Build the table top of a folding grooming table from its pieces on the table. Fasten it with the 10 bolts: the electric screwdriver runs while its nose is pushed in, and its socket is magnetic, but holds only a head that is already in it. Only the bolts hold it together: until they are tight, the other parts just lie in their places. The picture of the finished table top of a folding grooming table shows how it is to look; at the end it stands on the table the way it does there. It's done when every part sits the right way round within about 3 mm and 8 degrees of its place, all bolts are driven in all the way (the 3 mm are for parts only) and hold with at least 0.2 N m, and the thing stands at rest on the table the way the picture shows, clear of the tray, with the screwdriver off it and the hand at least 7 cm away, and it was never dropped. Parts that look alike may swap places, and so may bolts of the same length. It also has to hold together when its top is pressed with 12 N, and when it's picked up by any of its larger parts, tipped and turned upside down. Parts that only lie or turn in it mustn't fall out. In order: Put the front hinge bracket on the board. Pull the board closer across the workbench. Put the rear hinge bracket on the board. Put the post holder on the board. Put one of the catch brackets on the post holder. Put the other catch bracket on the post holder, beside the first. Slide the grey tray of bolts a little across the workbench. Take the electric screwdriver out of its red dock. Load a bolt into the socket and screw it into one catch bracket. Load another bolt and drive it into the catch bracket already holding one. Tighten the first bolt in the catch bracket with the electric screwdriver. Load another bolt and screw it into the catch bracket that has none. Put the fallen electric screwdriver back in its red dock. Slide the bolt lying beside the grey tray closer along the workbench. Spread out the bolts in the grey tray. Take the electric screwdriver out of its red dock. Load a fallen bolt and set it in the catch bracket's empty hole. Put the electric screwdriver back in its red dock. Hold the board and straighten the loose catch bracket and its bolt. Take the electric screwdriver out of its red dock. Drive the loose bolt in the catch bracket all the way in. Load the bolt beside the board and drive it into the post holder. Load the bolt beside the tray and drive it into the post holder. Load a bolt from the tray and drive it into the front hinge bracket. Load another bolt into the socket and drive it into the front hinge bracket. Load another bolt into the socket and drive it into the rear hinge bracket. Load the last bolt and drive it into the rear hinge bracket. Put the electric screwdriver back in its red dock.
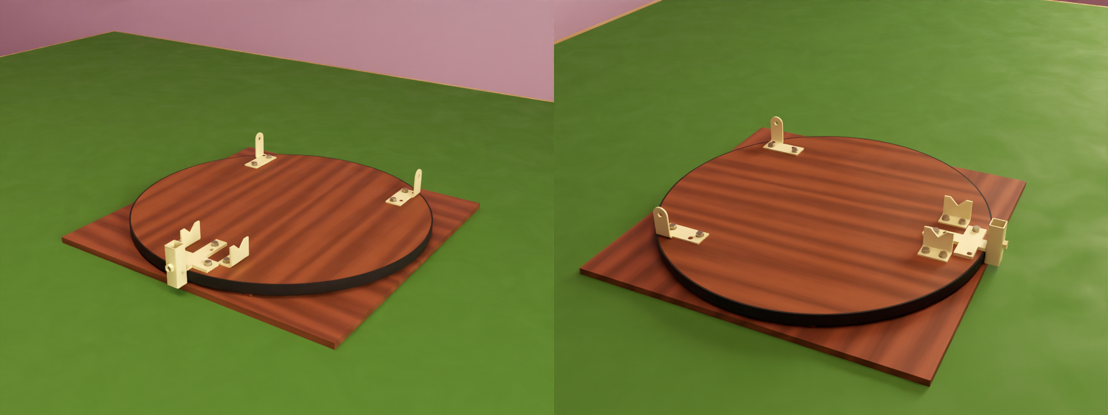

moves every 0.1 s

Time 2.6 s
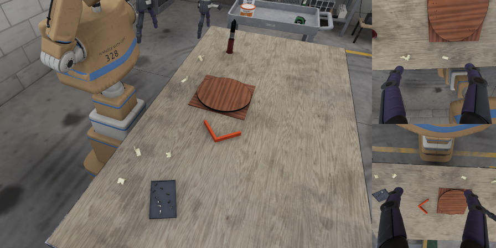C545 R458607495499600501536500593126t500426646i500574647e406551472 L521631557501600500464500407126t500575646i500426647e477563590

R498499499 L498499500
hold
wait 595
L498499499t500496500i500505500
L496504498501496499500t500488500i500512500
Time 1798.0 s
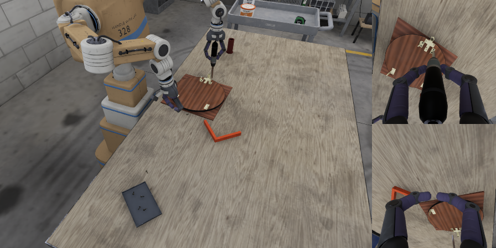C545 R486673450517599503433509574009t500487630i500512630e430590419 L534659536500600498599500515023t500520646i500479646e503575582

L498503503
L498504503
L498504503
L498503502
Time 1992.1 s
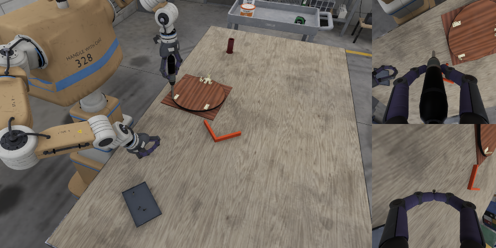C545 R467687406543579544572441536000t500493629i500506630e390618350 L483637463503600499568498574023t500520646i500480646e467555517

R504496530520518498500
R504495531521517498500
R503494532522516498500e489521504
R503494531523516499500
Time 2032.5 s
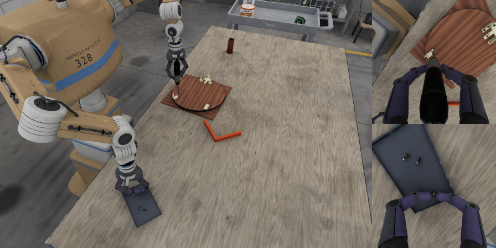C545 R449703365501599485400500497008t500487630i500512630e410600359 L487667505503600498591498541023t500519645i500480646e481570554

hold
hold
Ri500501501
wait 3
Rt500500501
hold
Ri500502501
hold
hold
Rt500499501
hold
L499504502
L499501503
L498496502
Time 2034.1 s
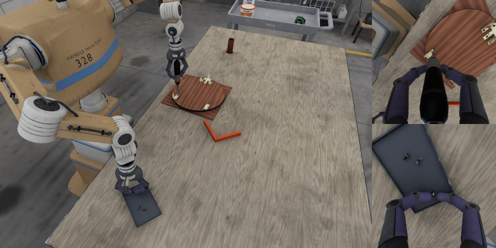C545 R449703365501599485400500497008t500487630i500513630e409600358 L487667506503600498591498541023t500519645i500479646e481569554

L498491502
L498485501
Rt500499502 L499477500e493485501
Ri500501502 L499475498
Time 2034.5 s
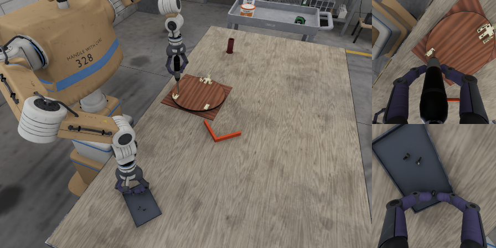C545 R449703365501599485400500496009t500487630i500513630e409600358 L487660506503600498591498541023t500520646i500480646e479566556

L500478497
L500486497
Rt500498501i500501501
hold
Rt500504500i500495500
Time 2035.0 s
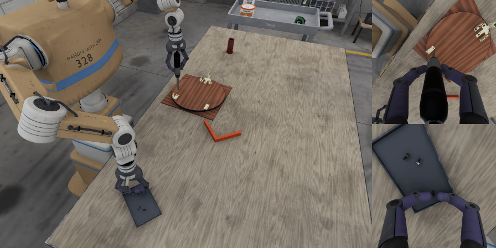C545 R449703365501599485400500496009t500487630i500513631e409600358 L487656504503600498591498541023t500520646i500480646e477562555

L499498501
Rt500505500i500495500
Rt500504500i500495500
Rt500503500i500496500
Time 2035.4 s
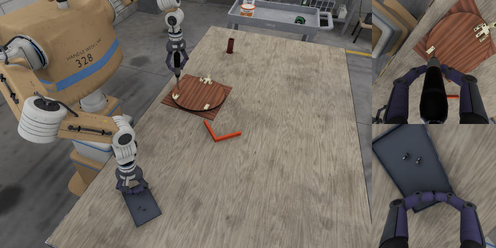C545 R449703365501599485400500496000t500492630i500507630e409600358 L487656505503600498591498540023t500520646i500480646e477562555

Rt500499500i500499500
Rt500501498i500495497
Rt500503498i500494496
Rt500504498i500493496
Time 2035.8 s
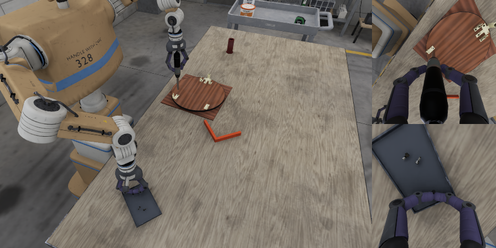C545 R449703365501599485400500496000t500492629i500506630e409600358 L487656505503600498591498541023t500520646i500480646e477562555

hold
Rt500505497i500492495
Ri500491495
Rt500506496i500490494
hold
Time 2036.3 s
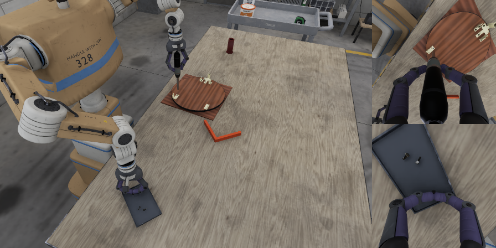C545 R449703365501599485400500496000t500492629i500506630e409600358 L487656505503600498591498541023t500520646i500480646e477562555

Rt500507496i500489493
Ri500488493
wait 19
R499499500 L499498499500501500500
R499497500 L498495493500502500500
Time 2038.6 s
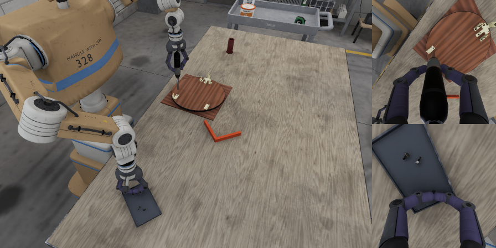C545 R449703365501599485400500496000t500493629i500506630e409600358 L487656504503600498592498540023t500520646i500480646e477562555

R499494501i500488492 L497491485500503500500
R499488502501501499500 L497487474500506500500
R500483503502503499500 L497483465499508500500
R502482507504507498500 L494479458499510500500e492489462
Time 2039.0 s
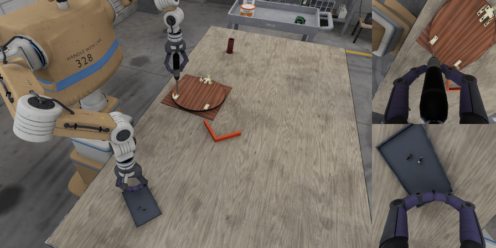C545 R450698366501599488400501500000t500493630i500506630e408597357 L486650491502600497595499530023t500520646i500480646e477560546

R503482512506512497500 L493476454500511500500
R504486517510517495500 L494476454500510499500
R506489522513521495500 L495477455499510499500
R506492524514524496500 L495481462499509500500
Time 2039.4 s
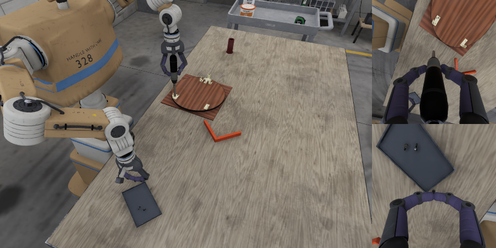C545 R452693374507600502404506528000t500493629i500505630e404596354 L485641471502600497599498515023t500520646i500480646e471555528

R505493525515524496500t500505497i500491495 L495485470499507500500
R506493525516524497500t500502499i500495498 L496489481499505499500
R506493525516524498500t500503499 L498493491
R507493525516524500500 L499496498499501500500
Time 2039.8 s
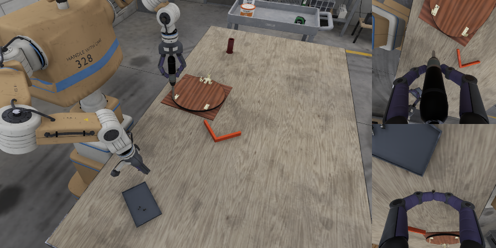C545 R455690385514597522421498562000t500493630i500505631e399600351 L484637463502600497600498509023t500520646i500480646e467554519

R507494525517524501500t500503498i500496497
R506495524518524502500
R505495524518524503500
R506495524519524504500
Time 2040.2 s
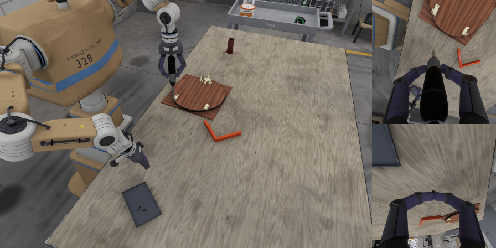C545 R458688396521589540449475582000t500493630i500505631e395605349 L483637463502600496600498509023t500520646i500480646e467554519

R507496524519524505500
R506496523520523506500
R505495523520522507500
R505495524520522508500
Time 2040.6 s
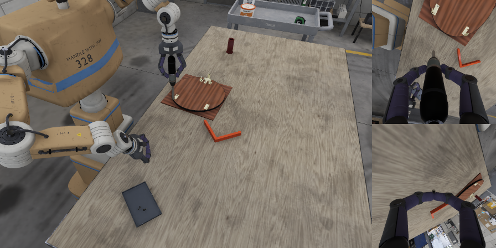C545 R462686406529578556483447583000t500493630i500505631e391612349 L484637463502600496600498509023t500520646i500480646e467554519

R505495523520522508500
R506495525522522509500e494516502
R506495526523521510500
R506495526522520511500
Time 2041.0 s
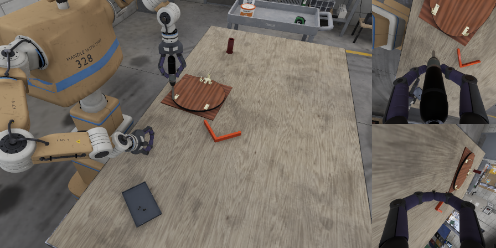C545 R464685415537565567513425565000t500493630i500505631e388619349 L484637463502600496600498509023t500520646i500480646e467554519

R506495525523520512500i500495497
R507495524523519512500
R506495524523518512500
R505495525524517512500
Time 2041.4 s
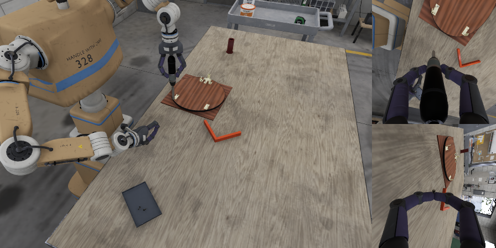C545 R468683427548546575546415523000t500493630i500505630e386628352 L484637463502600496600498509023t500520646i500480646e467554519

R505496525524517512500
R506496525524516513500
R506495526526516514500
R506495526526515514500
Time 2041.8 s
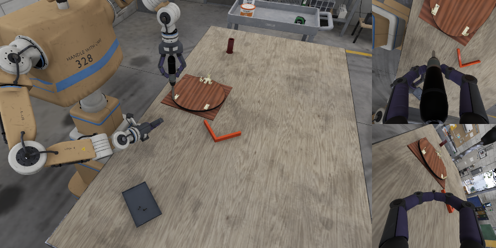C545 R471681438558529576565427479000t500493630i500505630e383639358 L484637463502600496600498509023t500520646i500480646e467554519

R506495526527515514500
R506495525526514513500
R505496525526513513500
R505496525526512512500e496523527
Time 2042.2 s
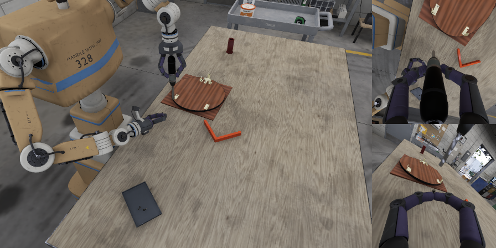C545 R474679448568513572569458441000t500493630i500505630e380651368 L484637463502600496600498509023t500520646i500480646e467554519

R507495525526511512500
R509495525524510511500
R511496525522509509500
R513497522516506506500
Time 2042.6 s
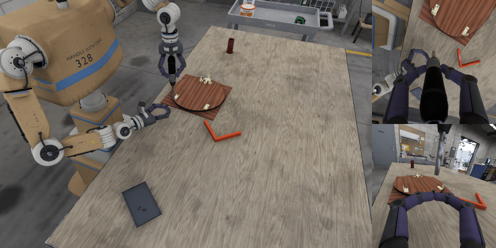C545 R478678459577500564564493424000t500493630i500505630e379660381 L484637463502600496600498509023t500520646i500480646e467554519

R514497520510504504500
R513498515505502502500
R509499511
R504498506
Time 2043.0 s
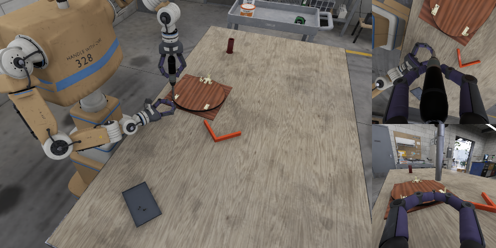C545 R483677464578498562562500422000t500493630i500505630e383663390 L484637463502600496600498509023t500520646i500480646e467554519

hold
hold
hold
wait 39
R500498500500501501500
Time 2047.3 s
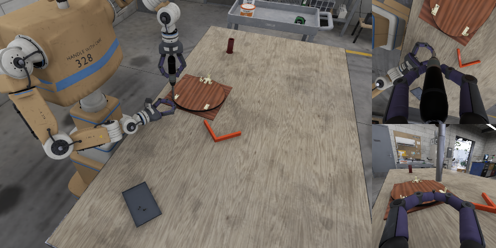C545 R484677464578498562562500422000t500493630i500505630e383663390 L484637463502600496600498509023t500520646i500480646e467554519

R500494498500502501500
R501491497500504500500
R501490497500504499500
R502490497500504500500
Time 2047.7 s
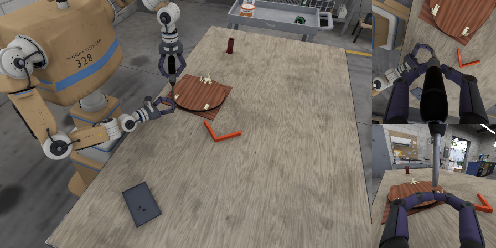C545 R484675463581498559559500419000t500493630i500505630e382663390 L484637463502600496600498509023t500520646i500480646e467554519

R501492498500502500500
R500493500
R499495501
R499497502500502500500
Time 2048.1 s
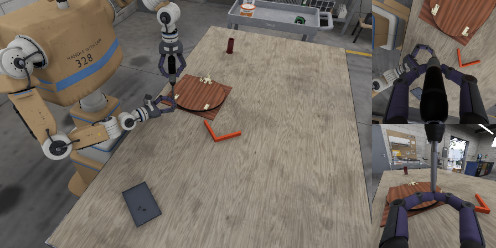C545 R485672463582499557557500418000t500493630i500505630e381663390 L484637463502600496600498509023t500520646i500480646e467554519

R499497502500508500500
R499498502500509500500
R498499501500500499500t500503499
R499499499500490500500e513490482
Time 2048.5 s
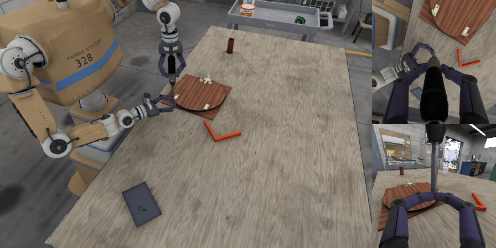C545 R485672463585498552552500415000t500493630i500505631e380665393 L483637463502600496600498509023t500520646i500480646e467554519

R500499498500485500500
R500499499500488500500
R499499500500500500500t500503498i500494496
R499498501500508500500i500493495
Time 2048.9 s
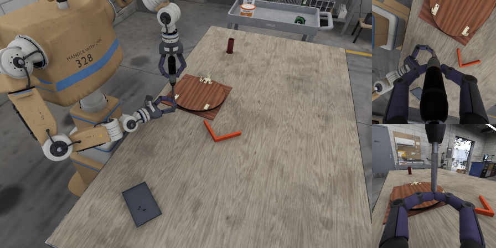C545 R485672463578498562562500422000t500493630i500506631e384661388 L484637463502600496600498509023t500520646i500480646e467554519

R498498502500507500500t500504498i500492495
Rt500504497i500491494
Rt500505497
R500499500i500490493
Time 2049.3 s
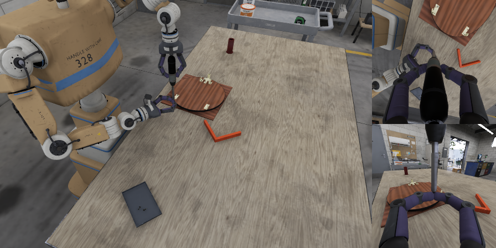C545 R485672463582498557557500418000t500493630i500505631e382663390 L484637463502600496600498509023t500520646i500480646e467554519

Rt500506496i500489492
Ri500488492
Rt500507495i500488491
hold
Rt500504497i500491494
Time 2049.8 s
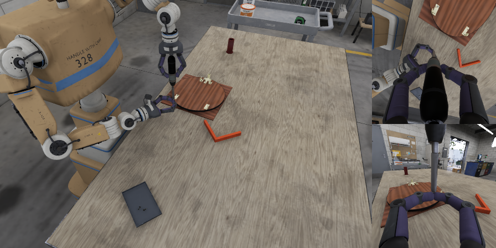C545 R485672463582498557557500418000t500493630i500505631e382663390 L484637463502600496600498509023t500520646i500480646e467554519

Rt500502499i500494496
hold
Rt500503499
Rt500503498
Rt500504498i500493495
Ri500492495
Rt500505497i500491494
hold
Rt500506496i500490493
R499499501i500489492
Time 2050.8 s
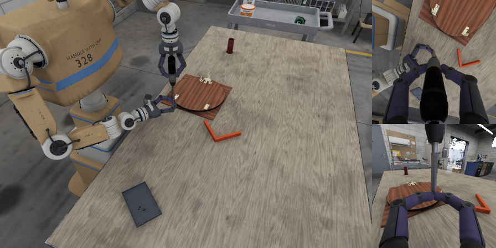C545 R485672463582498557557500418000t500493630i500505631e382663390 L484637463502600496600498509023t500520646i500480646e467554519

R498500501t500507496i500488492
R498502501
R499503501t500508495i500487491
R499504502500499500500
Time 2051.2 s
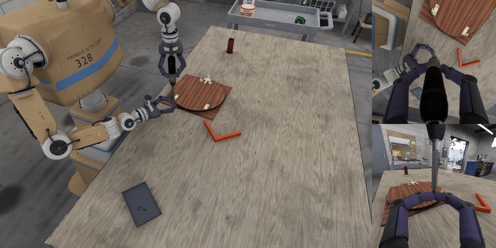C545 R484673463582498557557500418000t500493630i500505631e381663390 L484637463502600496600498509023t500520646i500480646e467554519

R498506502500497500500
R497507503500496500500t500505497i500489493
R497507503500496500500t500503498i500493495
R497505503t500502499i500494496
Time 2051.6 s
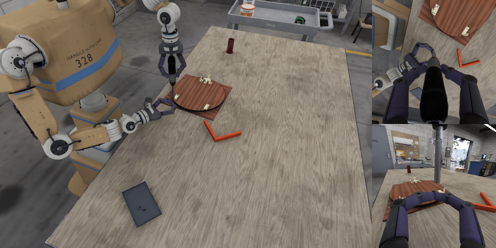C545 R484677464580498561561500420000t500493630i500505631e382663390 L484637463502600496600498509023t500520646i500480646e467554519

R498502502
hold
Rt500503498
Ri500493495
Rt500504498i500492495
Ri500491494
Rt500505497
Ri500490493
Rt500506496i500489492
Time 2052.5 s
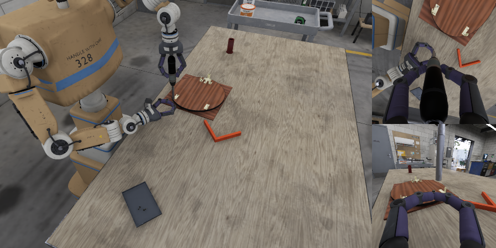C545 R483678464579498562562501421000t500493630i500505631e382663390 L484637463502600496600498509023t500520646i500480646e467554519

Ri500488492
Rt500507496i500487491
hold
hold
Rt500507495
Ri500486490
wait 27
Rt500507496
hold
hold
hold
hold
hold
hold
hold
hold
hold
hold
hold
hold
hold
hold
hold
hold
hold
hold
hold
hold
hold
hold
hold
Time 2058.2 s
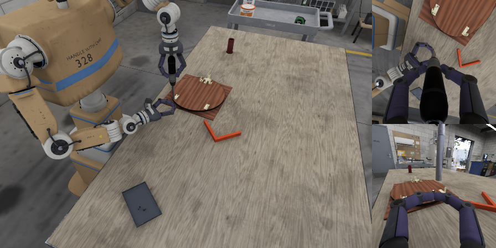C545 R483678464579498562562500421000t500493630i500505631e382663390 L484637463502600496600498509023t500520646i500480646e467554519

R500495499500501500500
R501491498500503500500
R502489497499504500500
R502488498500504500500
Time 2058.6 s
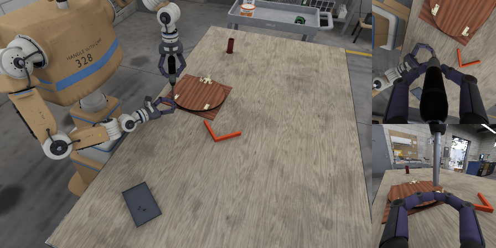C545 R484674463581499558558500419000t500493630i500505631e382663390 L484637463502600496600498509023t500520646i500480646e467554519

R501491499500503500500
R500492500
R500495500
R500496501500499499500
